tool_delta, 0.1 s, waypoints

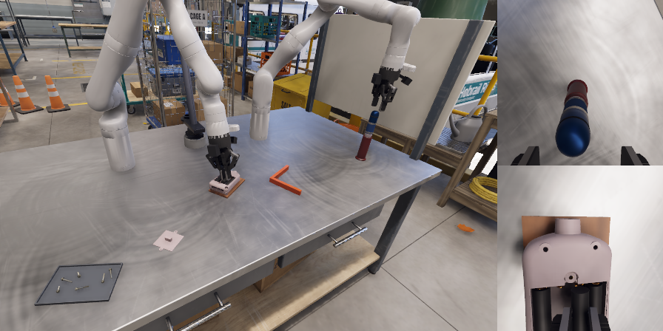R -56 491 756, 18 97 -17, 87 -24 -43, 12. L 559 289 1027, 0 100 0, 3 0 -100, 63. Camera 554, 3 52 86, 100 -6 0

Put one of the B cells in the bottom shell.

R500500500501499500496 L500499499500500500500
